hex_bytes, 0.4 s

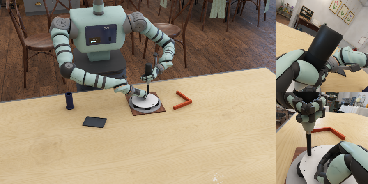R 40 1019 1575, 15 77 62, 97 0 -24, 0, tips 15 33 90, 16 43 91, 6 36 59. L 36 911 1602, -94 26 -20, -22 -4 97, 0, tips 17 -44 99, 21 -49 103, 4 -36 99. Base. Camera 1050, 1 53 85, 100 -2 0

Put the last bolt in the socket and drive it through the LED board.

800800800800800800FFF8008008008008008008008008007F37FA801800800800FFF800800800800800800800800800800800800
